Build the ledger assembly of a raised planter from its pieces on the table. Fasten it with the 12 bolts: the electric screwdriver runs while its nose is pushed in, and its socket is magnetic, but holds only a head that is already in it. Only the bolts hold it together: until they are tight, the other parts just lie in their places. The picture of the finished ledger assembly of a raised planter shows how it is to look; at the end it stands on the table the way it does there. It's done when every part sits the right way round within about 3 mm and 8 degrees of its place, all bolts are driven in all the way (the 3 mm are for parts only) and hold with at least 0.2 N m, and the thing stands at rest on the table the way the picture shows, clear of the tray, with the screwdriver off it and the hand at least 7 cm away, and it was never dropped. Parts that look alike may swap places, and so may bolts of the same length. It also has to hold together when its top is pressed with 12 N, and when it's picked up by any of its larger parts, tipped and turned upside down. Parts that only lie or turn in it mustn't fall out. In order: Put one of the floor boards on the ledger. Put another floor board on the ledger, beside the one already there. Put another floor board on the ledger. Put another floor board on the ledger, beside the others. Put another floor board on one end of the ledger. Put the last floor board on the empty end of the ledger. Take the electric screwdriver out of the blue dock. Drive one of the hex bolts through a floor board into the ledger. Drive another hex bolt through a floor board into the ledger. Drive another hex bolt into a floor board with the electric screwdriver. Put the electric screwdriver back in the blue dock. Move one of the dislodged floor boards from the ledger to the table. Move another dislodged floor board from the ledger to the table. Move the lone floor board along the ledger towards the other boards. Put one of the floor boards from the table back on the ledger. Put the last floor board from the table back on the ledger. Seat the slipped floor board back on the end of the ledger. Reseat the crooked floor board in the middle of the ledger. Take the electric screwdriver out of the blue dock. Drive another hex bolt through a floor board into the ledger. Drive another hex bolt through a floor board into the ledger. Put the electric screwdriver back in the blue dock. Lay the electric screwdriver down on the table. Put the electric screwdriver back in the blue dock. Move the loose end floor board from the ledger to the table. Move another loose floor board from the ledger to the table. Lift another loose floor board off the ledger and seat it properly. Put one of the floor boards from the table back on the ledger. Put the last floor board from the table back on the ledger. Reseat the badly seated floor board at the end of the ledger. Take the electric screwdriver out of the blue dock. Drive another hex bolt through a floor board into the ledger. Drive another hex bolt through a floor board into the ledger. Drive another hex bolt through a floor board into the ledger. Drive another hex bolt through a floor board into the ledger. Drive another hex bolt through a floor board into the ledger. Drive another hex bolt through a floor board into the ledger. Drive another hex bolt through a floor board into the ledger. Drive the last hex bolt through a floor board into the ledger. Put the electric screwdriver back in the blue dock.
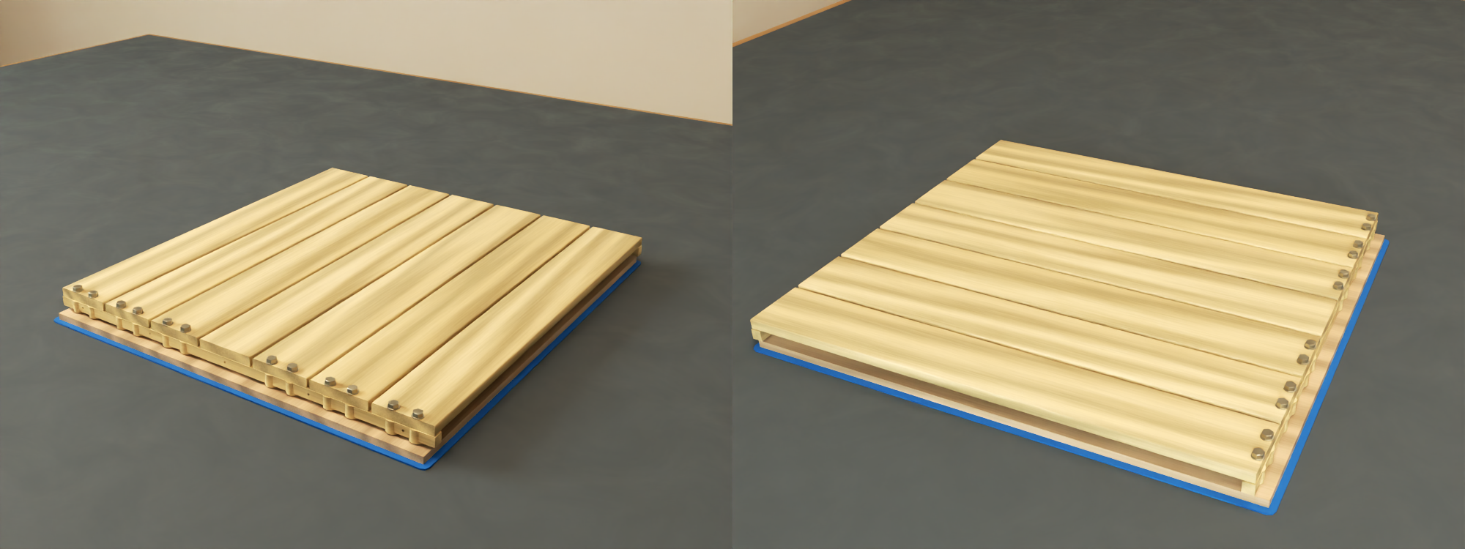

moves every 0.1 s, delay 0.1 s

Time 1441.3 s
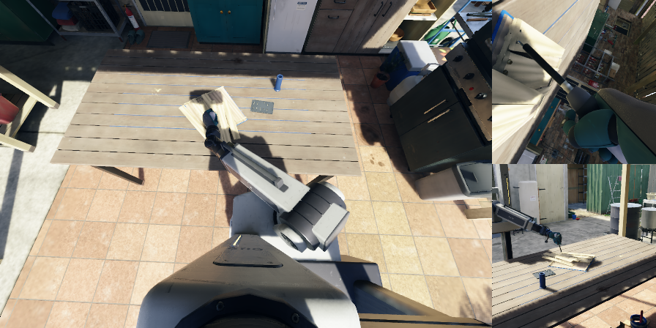C568 R460682400544527585412496547000t535565602i519532574m505528574r491526569l480527570e479655330

Rt499503498
hold
hold
hold
hold
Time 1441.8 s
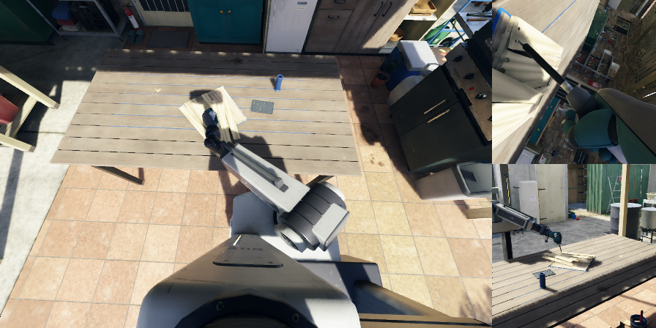C568 R460681400544527586412496547000t535565602i519532574m505528574r492526569l480527570e479655329

hold
hold
hold
Rt499503498
hold
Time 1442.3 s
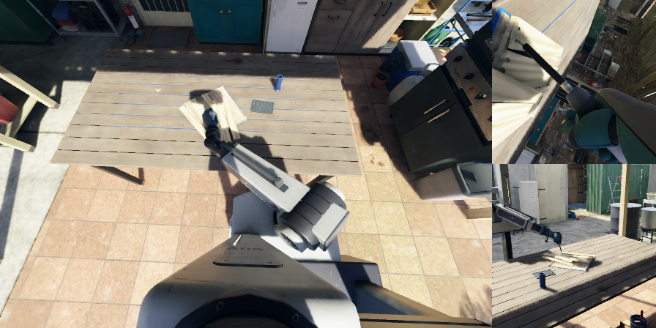C568 R460681400544527586412496547000t535565602i519532574m505528574r492526569l480527570e479655329

hold
hold
hold
hold
hold
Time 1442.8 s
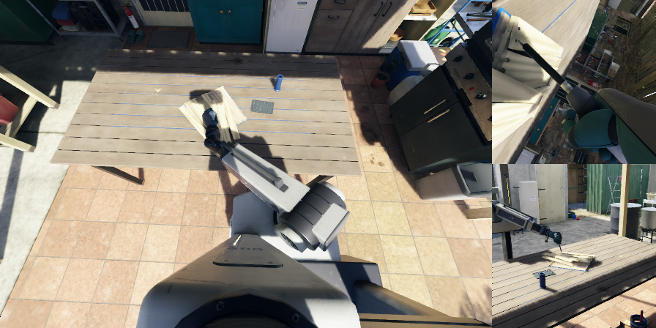C568 R460681400544527586412496547000t535565602i519532574m505528574r492526569l480527570e479655329

hold
hold
hold
hold
hold
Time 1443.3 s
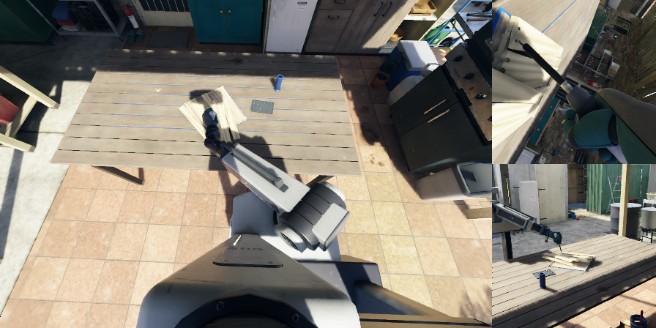C568 R460681400544527586412496547000t536565602i519532574m505528574r492526569l480527570e479655329

hold
hold
hold
Rt498503498l502501477
hold
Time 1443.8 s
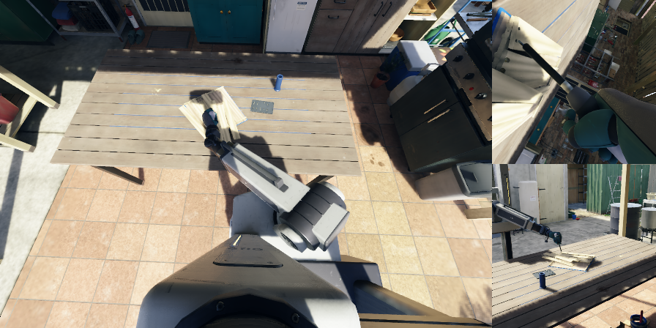C568 R460681400544527586412496547000t535565602i519532574m505528574r492526569l480527570e479655329

Rr499503483
hold
hold
hold
hold
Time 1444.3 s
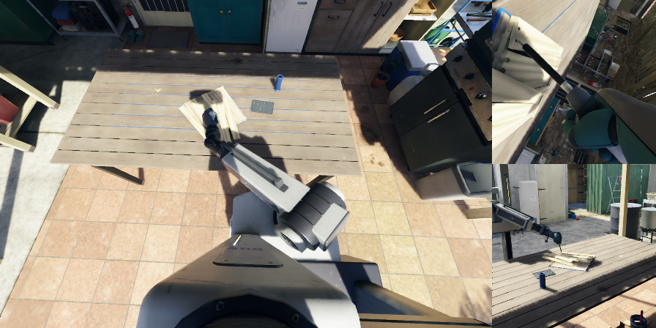C568 R460681400544527586412496547000t535566601i519532574m505528574r491526569l480527570e479655329

hold
Rr500503483
Rt499502499
hold
hold
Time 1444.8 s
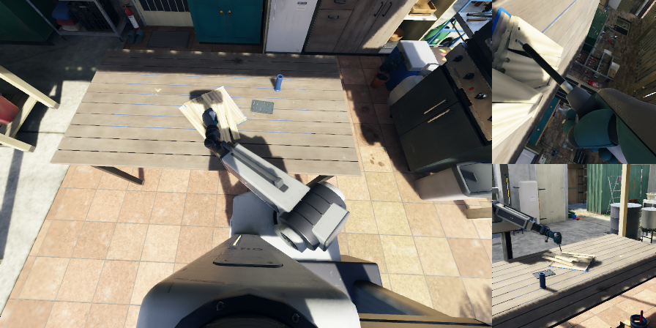C568 R460681400544527586412496547000t535565602i519532574m505528574r492526569l480527570e479655329

hold
hold
hold
hold
hold
